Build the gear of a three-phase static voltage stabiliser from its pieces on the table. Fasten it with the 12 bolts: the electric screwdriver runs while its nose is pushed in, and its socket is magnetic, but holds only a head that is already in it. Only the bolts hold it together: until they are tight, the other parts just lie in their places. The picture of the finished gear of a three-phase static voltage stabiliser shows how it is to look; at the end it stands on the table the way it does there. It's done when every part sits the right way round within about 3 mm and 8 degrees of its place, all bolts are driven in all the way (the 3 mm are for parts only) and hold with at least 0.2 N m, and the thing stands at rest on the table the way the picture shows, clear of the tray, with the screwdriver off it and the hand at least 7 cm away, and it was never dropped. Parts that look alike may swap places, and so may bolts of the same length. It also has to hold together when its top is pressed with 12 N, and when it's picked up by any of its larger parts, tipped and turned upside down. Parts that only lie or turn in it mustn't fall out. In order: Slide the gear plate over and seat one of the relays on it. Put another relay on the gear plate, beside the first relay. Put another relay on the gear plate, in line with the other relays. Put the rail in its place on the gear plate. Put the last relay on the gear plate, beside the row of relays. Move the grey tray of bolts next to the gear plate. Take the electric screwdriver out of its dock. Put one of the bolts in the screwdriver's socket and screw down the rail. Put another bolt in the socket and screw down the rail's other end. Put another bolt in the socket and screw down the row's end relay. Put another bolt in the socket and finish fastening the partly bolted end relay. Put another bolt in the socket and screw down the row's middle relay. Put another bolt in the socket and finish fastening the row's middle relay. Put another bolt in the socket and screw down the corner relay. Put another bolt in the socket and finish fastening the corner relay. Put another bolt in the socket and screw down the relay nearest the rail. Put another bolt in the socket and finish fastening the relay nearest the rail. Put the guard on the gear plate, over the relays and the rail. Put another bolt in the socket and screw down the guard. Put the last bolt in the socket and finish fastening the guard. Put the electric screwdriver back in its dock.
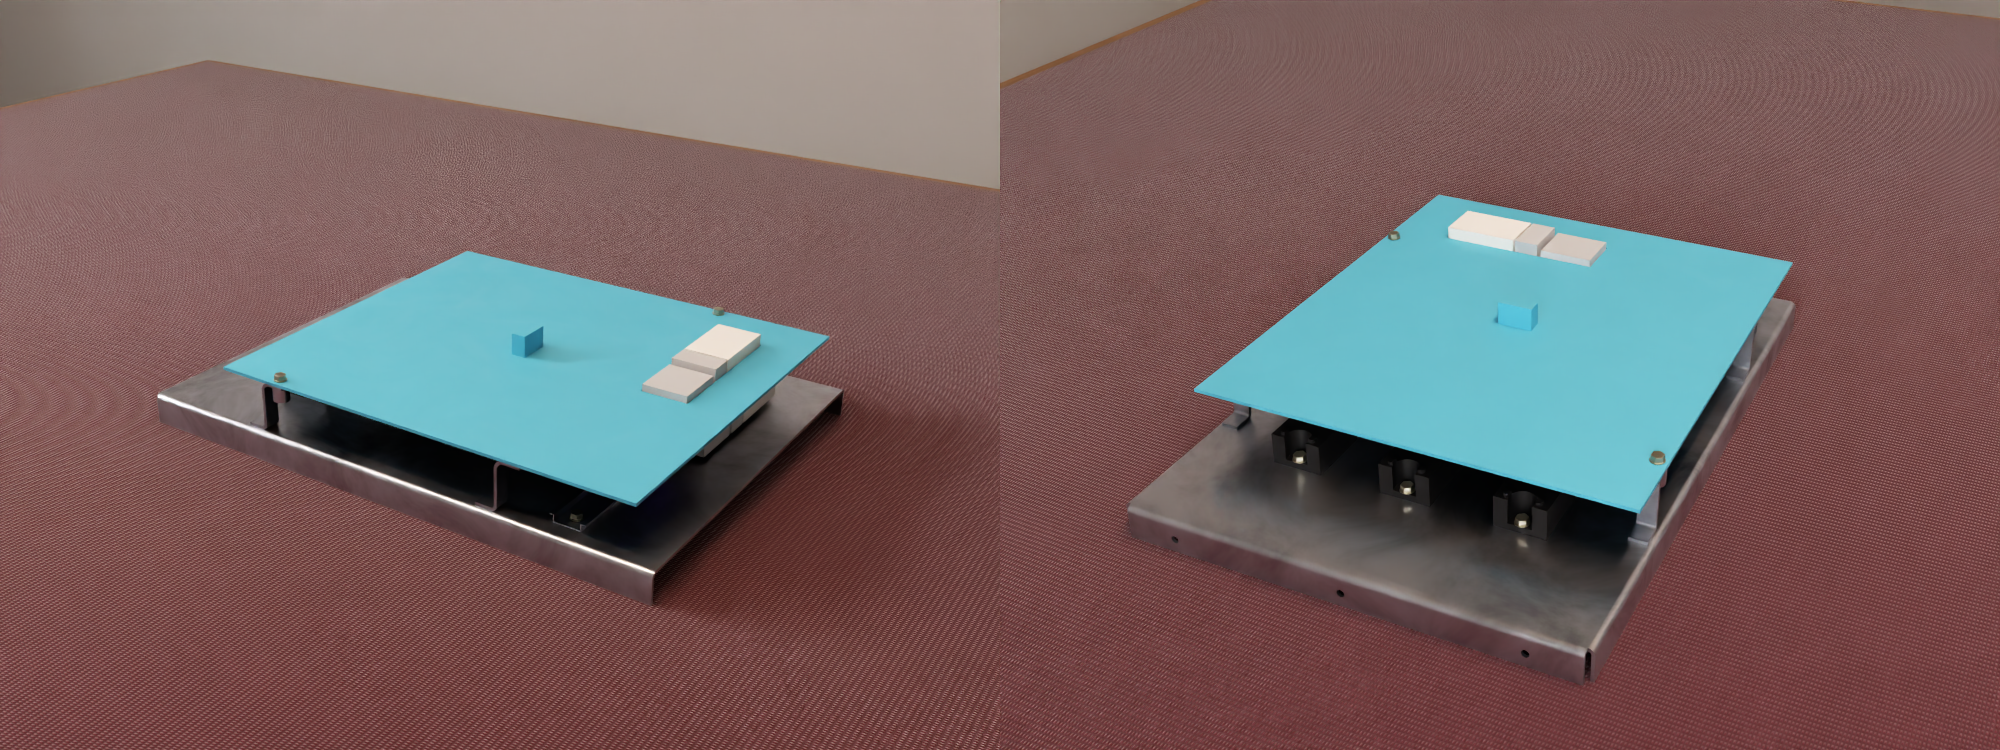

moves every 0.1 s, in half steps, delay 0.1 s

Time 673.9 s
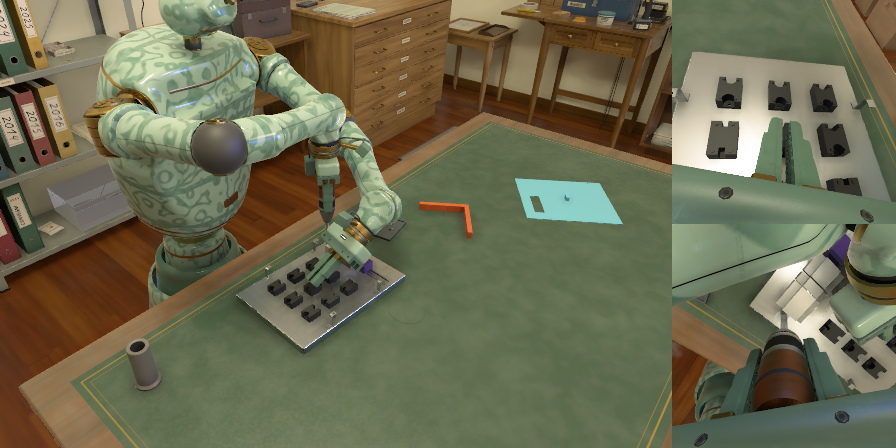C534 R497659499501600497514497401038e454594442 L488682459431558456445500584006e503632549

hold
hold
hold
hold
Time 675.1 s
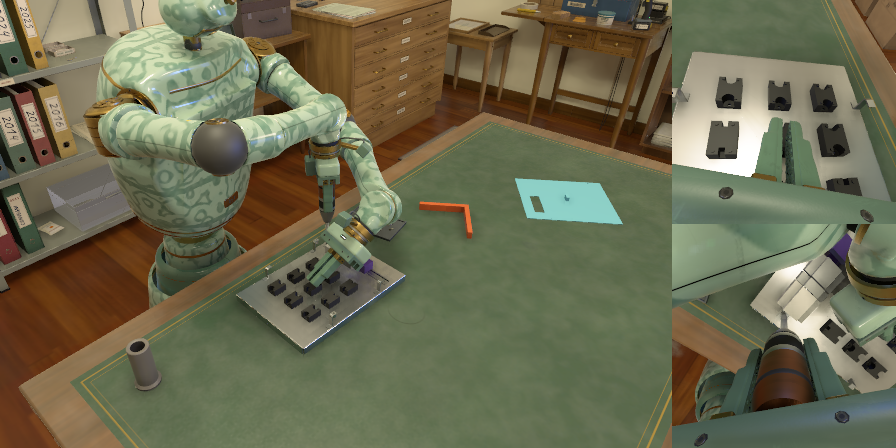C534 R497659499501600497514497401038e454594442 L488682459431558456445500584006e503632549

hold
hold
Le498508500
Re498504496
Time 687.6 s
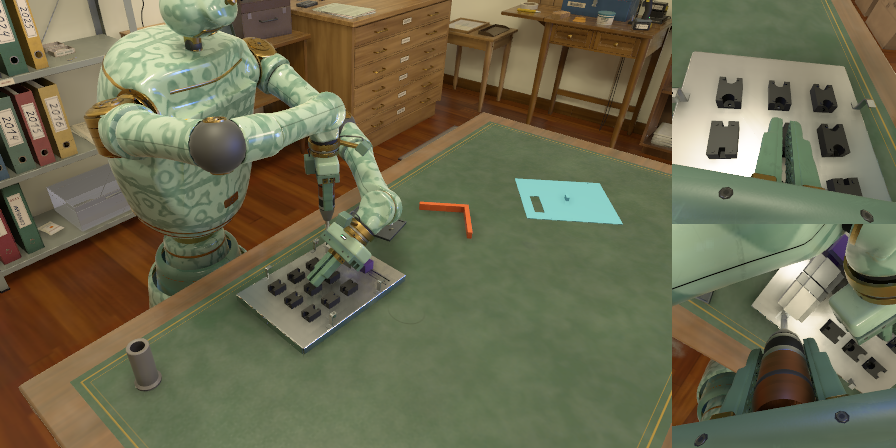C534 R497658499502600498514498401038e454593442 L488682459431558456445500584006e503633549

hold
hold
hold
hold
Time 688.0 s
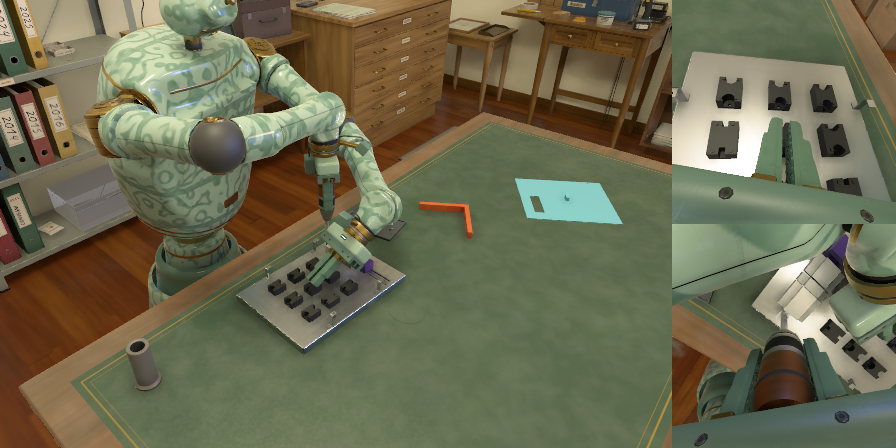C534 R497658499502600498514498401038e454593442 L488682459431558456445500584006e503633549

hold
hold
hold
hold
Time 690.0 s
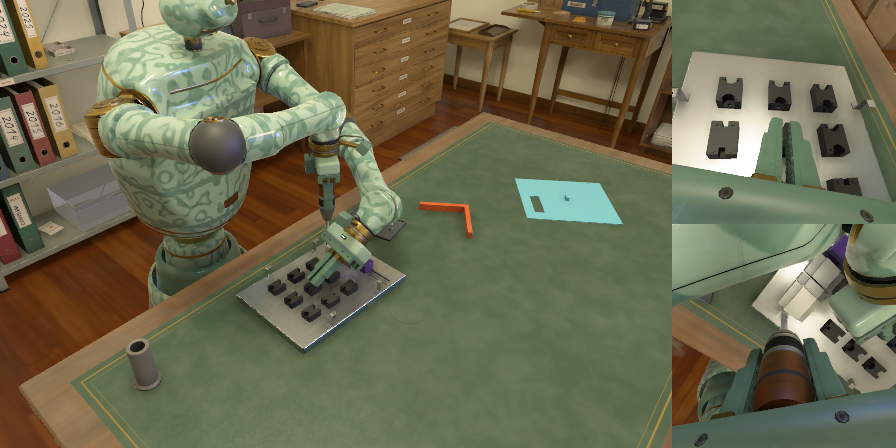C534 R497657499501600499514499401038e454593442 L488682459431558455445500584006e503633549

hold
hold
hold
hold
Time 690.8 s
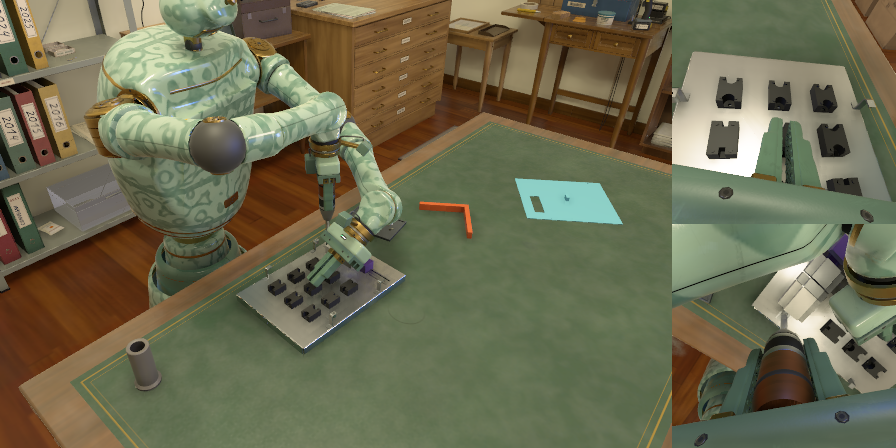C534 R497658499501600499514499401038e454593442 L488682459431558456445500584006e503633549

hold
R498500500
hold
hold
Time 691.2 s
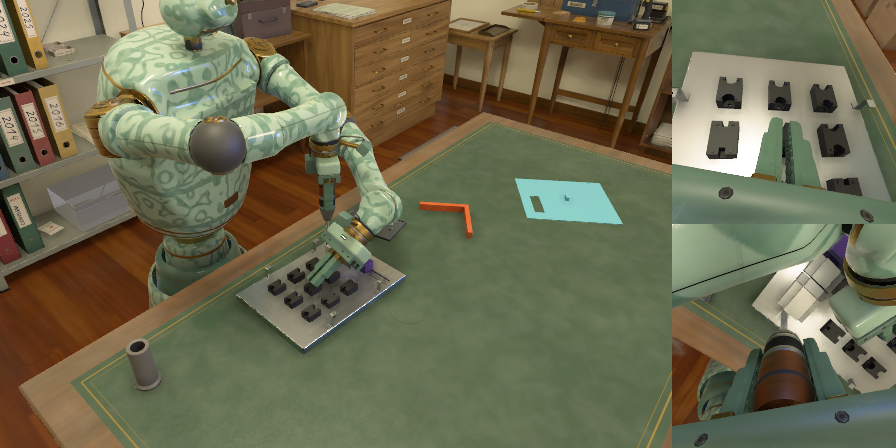C534 R497658499501600499514499401038e454593442 L488682459431557456445500584006e503633549

hold
hold
hold
hold
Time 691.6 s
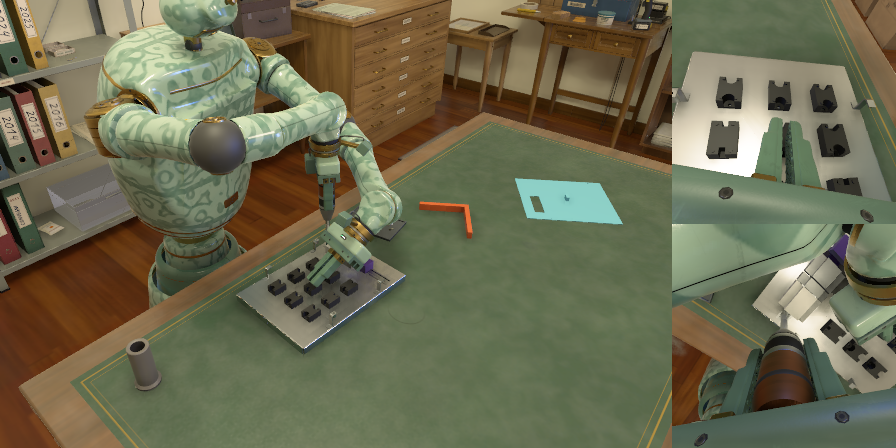C534 R497658499501600499514499401038e454593442 L488682459431558455445500584006e503633549

hold
hold
hold
R500498500
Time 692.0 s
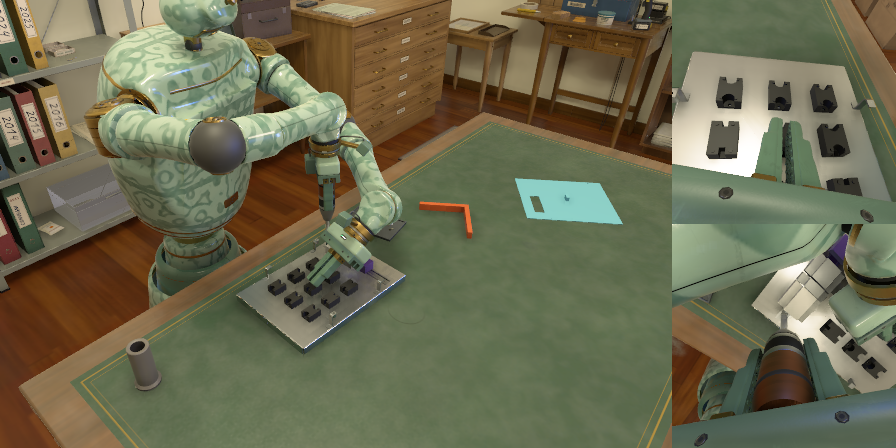C534 R497658499501600499514499401038e454593442 L488682459431558456445500584006e503633549

R500496500
hold
hold
hold
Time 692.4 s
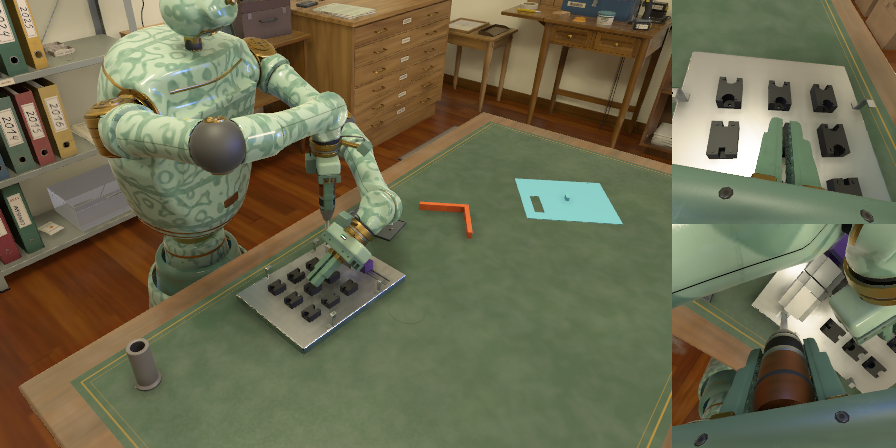C534 R497657499500600499514499401038e454593442 L488682459431558456445500584006e503633549

hold
hold
hold
hold
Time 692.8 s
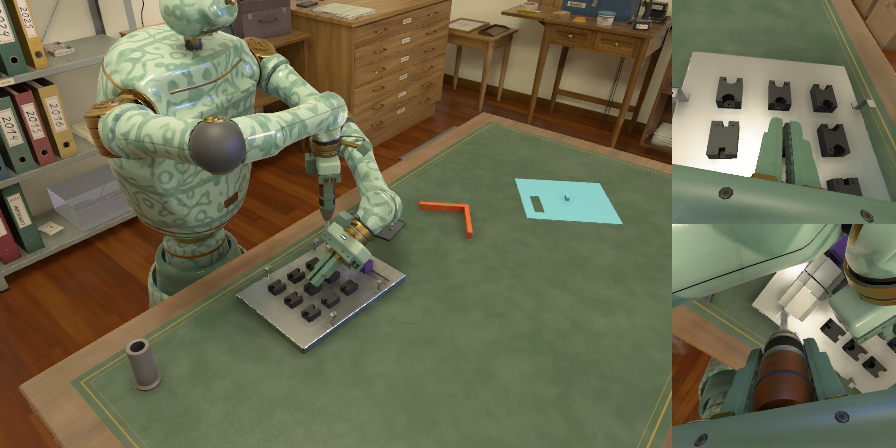C534 R497657499500600500514499401038e454593442 L488682459431558456445500584006e503633549

hold
hold
hold
hold
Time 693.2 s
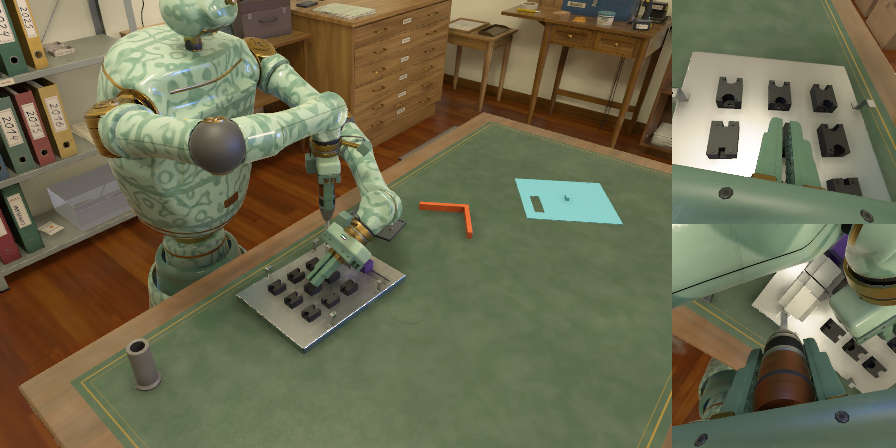C534 R497657499500600500514500401038e454593442 L488682459431558456445500584006e503633549

hold
hold
hold
hold
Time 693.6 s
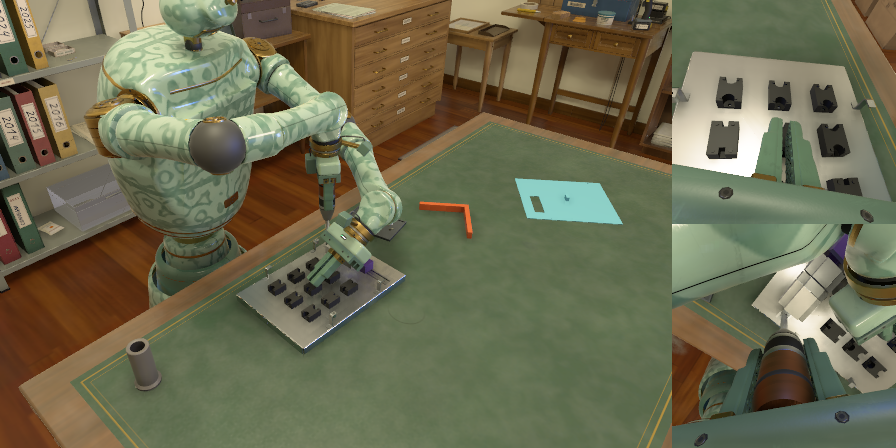C534 R497657499500600500514500401038e454593442 L488682459431558456445500584006e503633549

hold
hold
hold
hold
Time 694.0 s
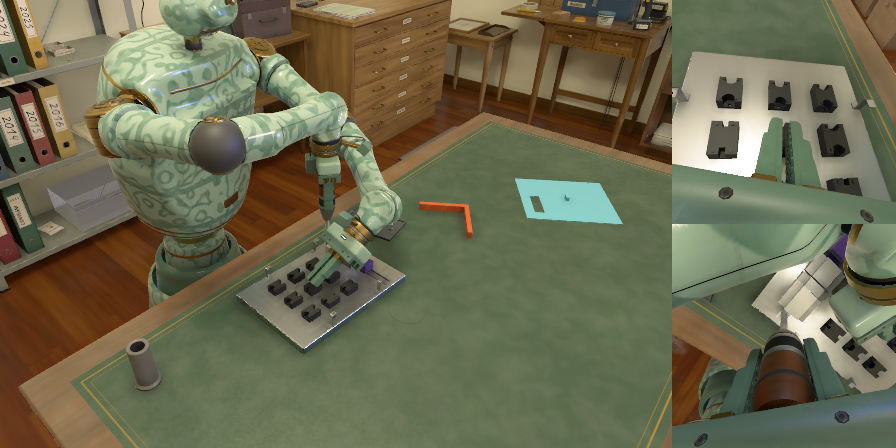C534 R497657499500600500514500401038e454593442 L488682459431558456445500584006e503633549

hold
hold
hold
hold
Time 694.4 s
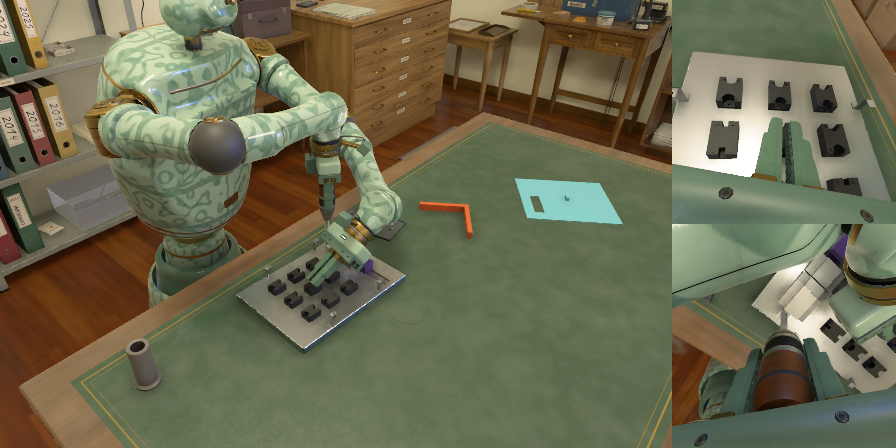C534 R497657499500600500514500401038e454593442 L488682459431558456445500584006e503633549

hold
hold
hold
hold
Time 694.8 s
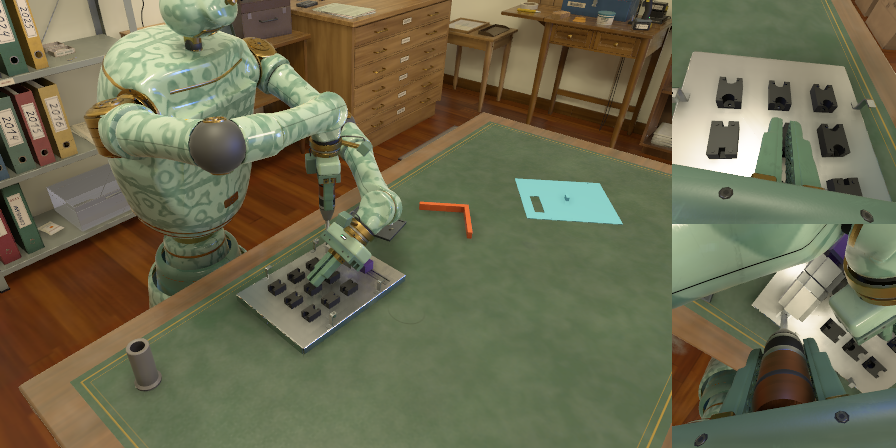C534 R497657499500600500514500401038e454593442 L488682459431558455445500584006e503633549

hold
hold
hold
hold
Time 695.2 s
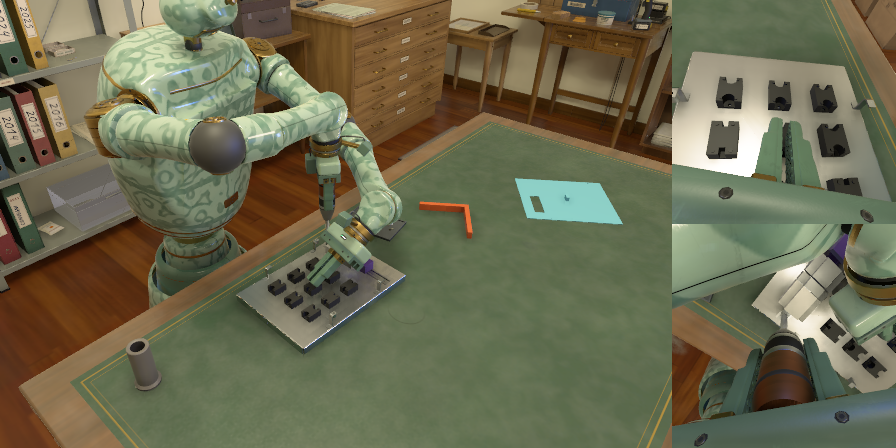C534 R497657499500600500514500401038e454593442 L488682459431558455445500584006e503633549

hold
hold
hold
hold
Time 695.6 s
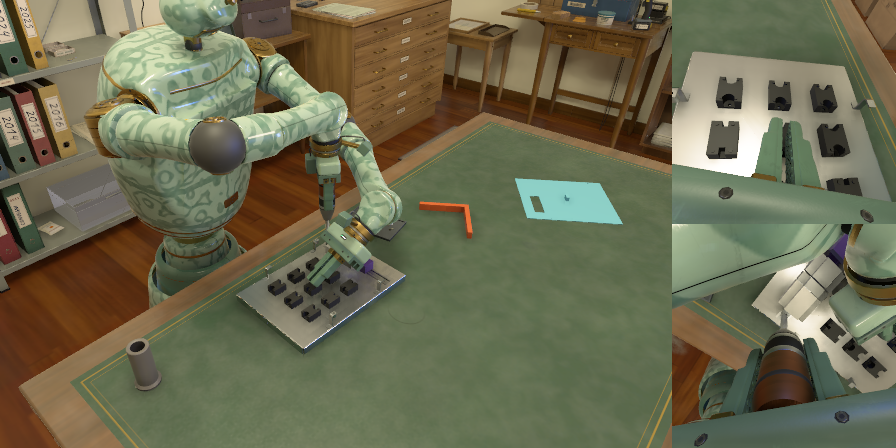C534 R497657499500600500514500401038e454593442 L488682459431557455445500584006e503633549

hold
hold
hold
hold
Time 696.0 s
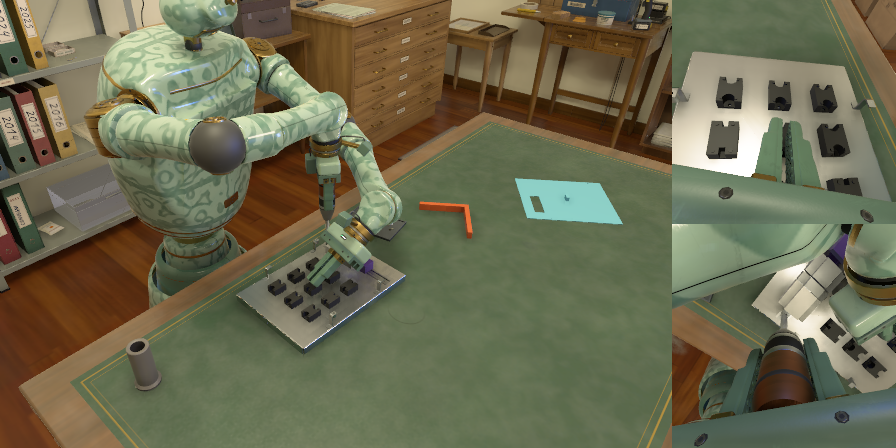C534 R497657499500600500514499401038e454593442 L488682459431557455445500584006e503633549

hold
hold
hold
hold
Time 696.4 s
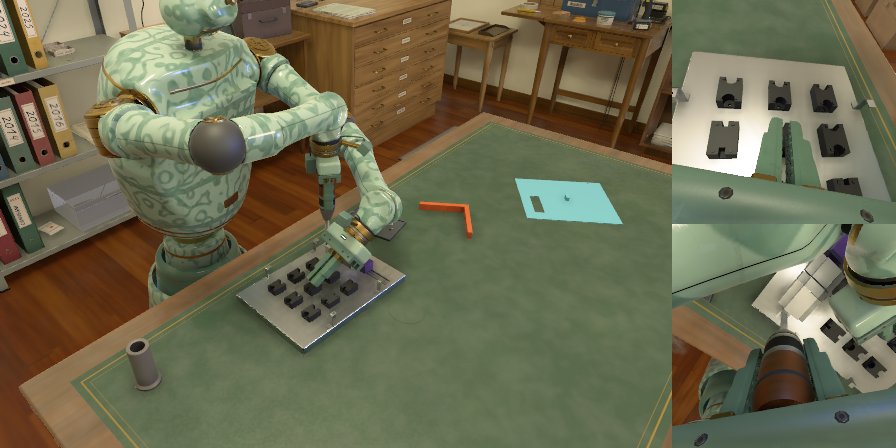C534 R497657499500600500514500401038e454593442 L488682459431557455445500584006e503633549

hold
hold
hold
hold
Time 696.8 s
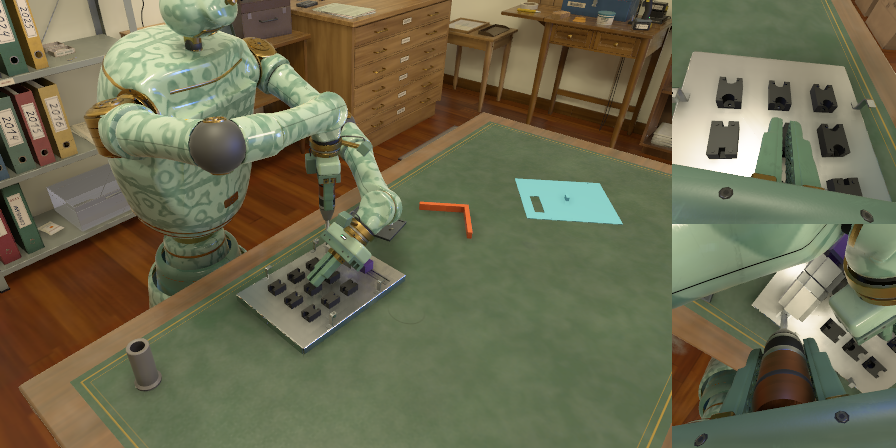C534 R497657499500600500514499401038e454593442 L488682459431557455445500584006e503633549

hold
hold
hold
hold
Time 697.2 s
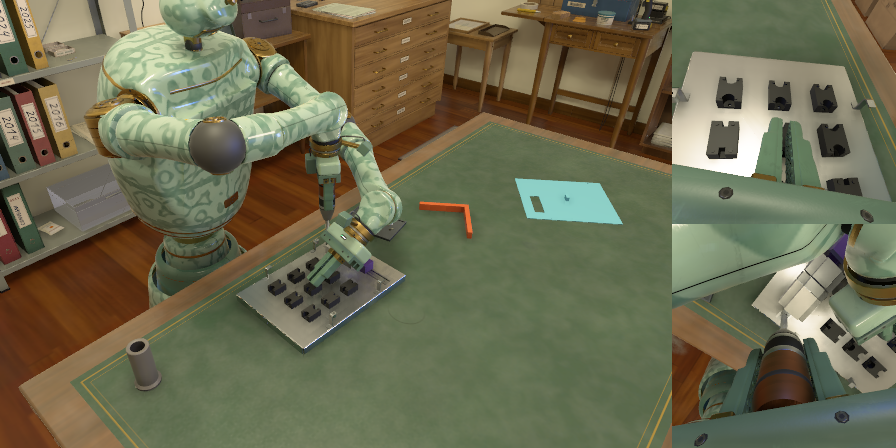C534 R497657499500600500514500401038e454593442 L488682459431558455445500584006e503633549

hold
R500496500
R500494500
R500494500
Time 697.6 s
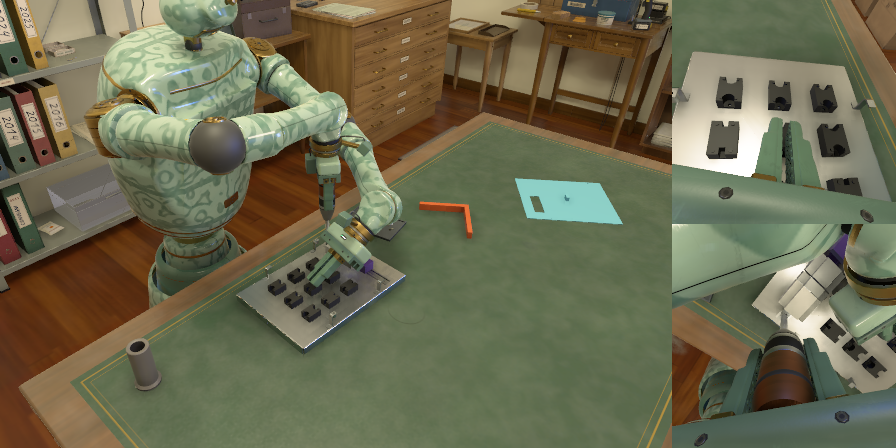C534 R497657499500600500514500401038e454592442 L488682459431557455445500584006e503633549

R500494500
hold
hold
hold
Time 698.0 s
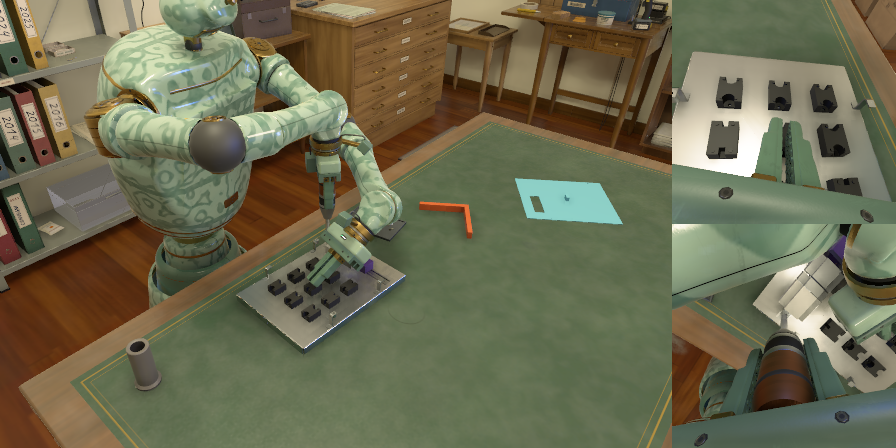C534 R497657499500600500514500401038e454592442 L488682459431557455445500584006e503633549

hold
hold
hold
hold
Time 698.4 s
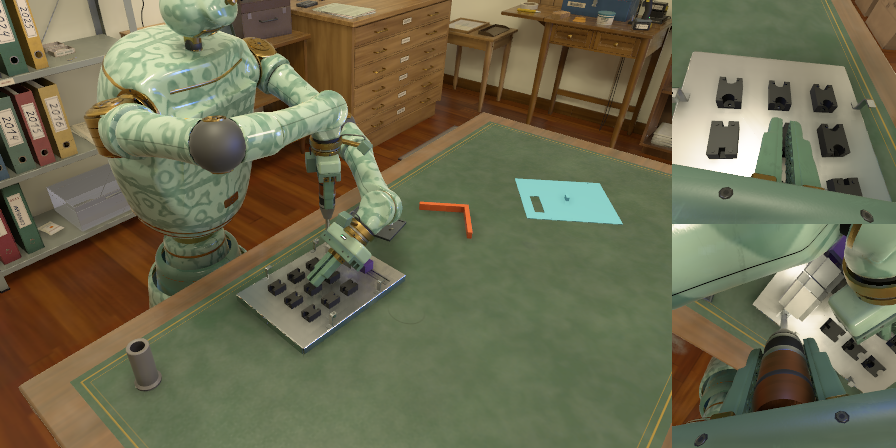C534 R497657499500600500514500401038e454592442 L488682459431557455445500584006e503633549

hold
hold
hold
hold
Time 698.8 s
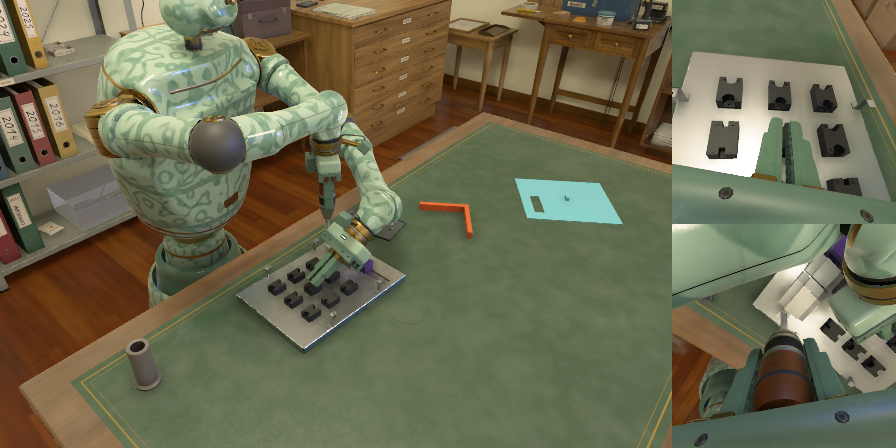C534 R497657499500600500514500401038e454592442 L488682459431557455445500584006e503633549

hold
hold
hold
hold
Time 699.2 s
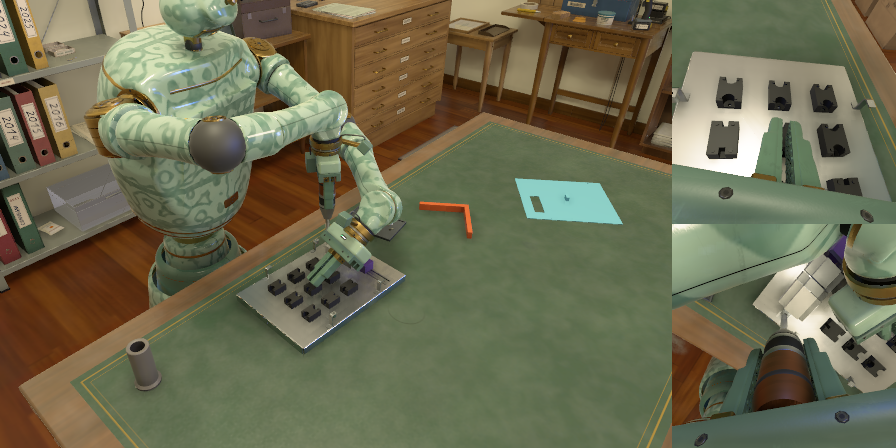C534 R497657499500600500514500401038e454592442 L488682459431557455445500584006e503633549

hold
hold
hold
hold
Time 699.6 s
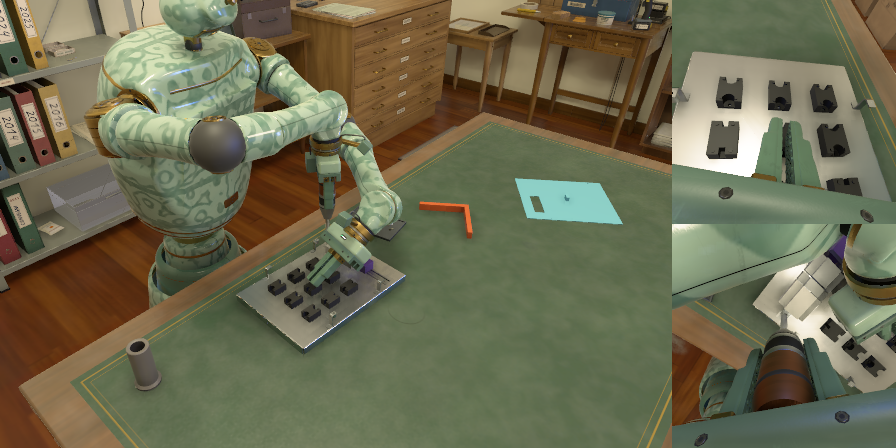C534 R497657499500600500514500401038e454592442 L488682459431557455445500584006e503633549

R500496500
R500494502
R498492502
R498490500
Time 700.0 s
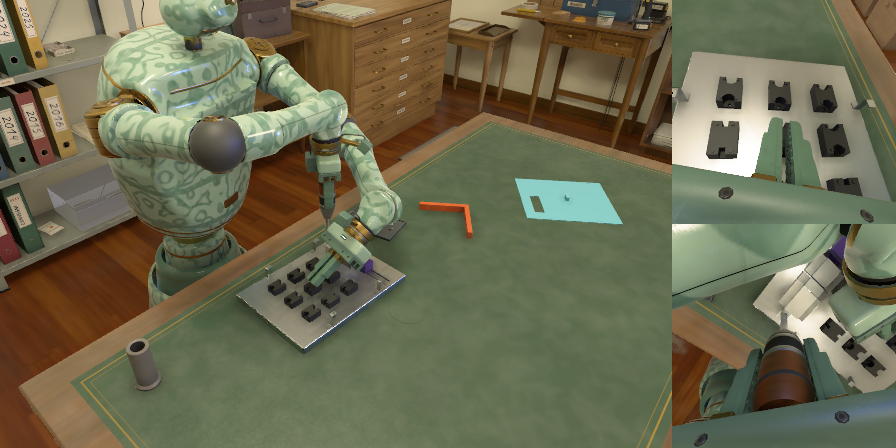C534 R497656499500600500514500401038e454592442 L488682459431557456445500584006e503633549

R500490498
R500492498
R500492500
R500492500
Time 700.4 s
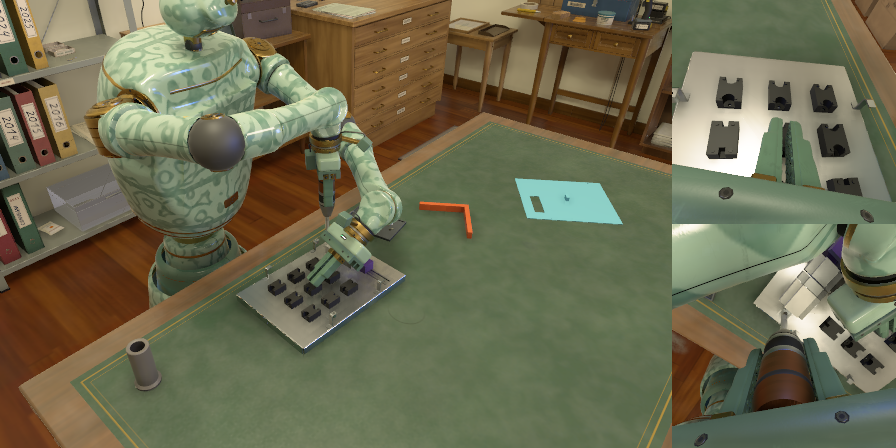C534 R497655499500600500514500401038e453591442 L488682459431557455445500584006e503633549

R500492500
R500492498
hold
R500496500
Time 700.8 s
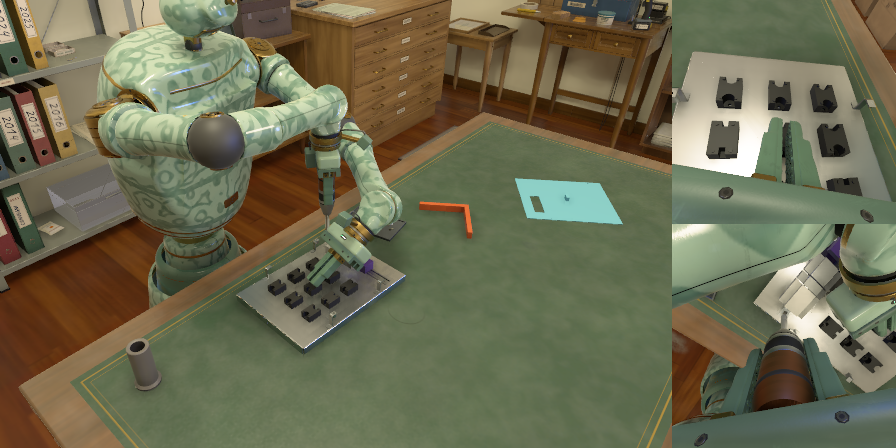C534 R497654499500600500514500401038e453590442 L488682459431558455445500584006e503633549

hold
hold
hold
hold
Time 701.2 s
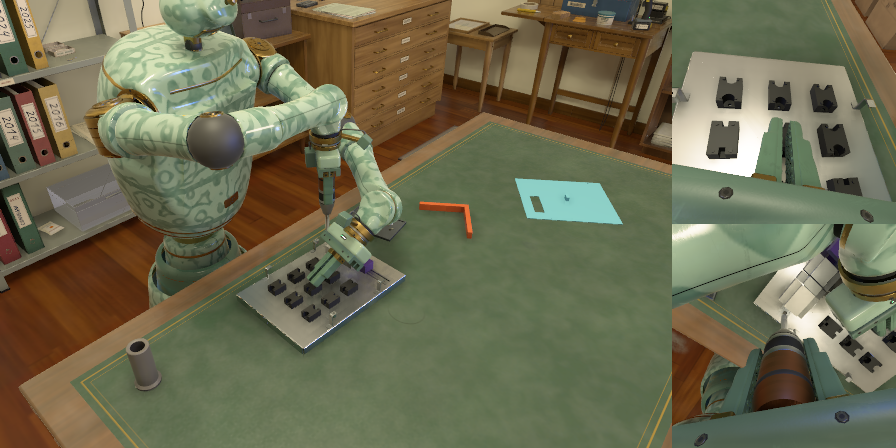C534 R497653499500600500514500401038e453590442 L488682459431558455445500584006e503633549

hold
hold
hold
hold
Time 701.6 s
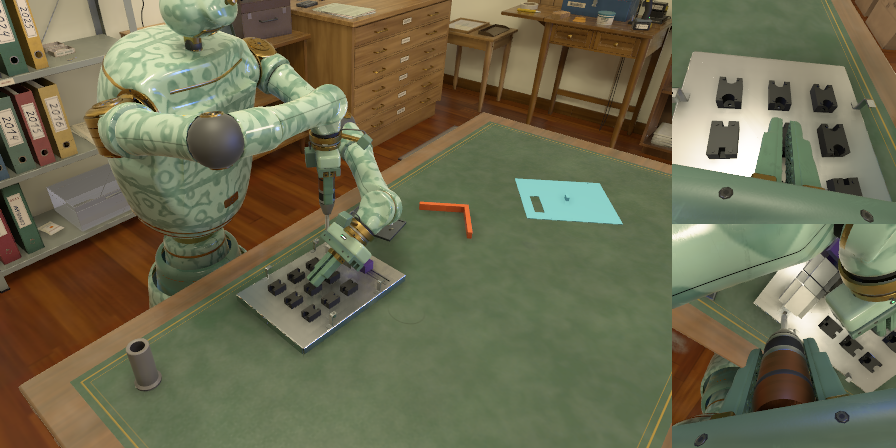C534 R497653499500600500514500401038e453590442 L488682459431558455445500584006e503633549

hold
hold
hold
hold
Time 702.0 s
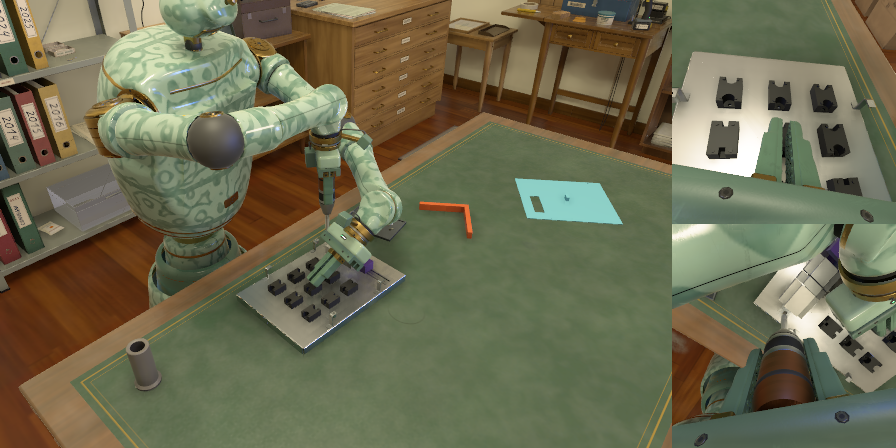C534 R497653499500600500514500401038e453590442 L488682459431558455445500584006e503633549

hold
hold
hold
hold
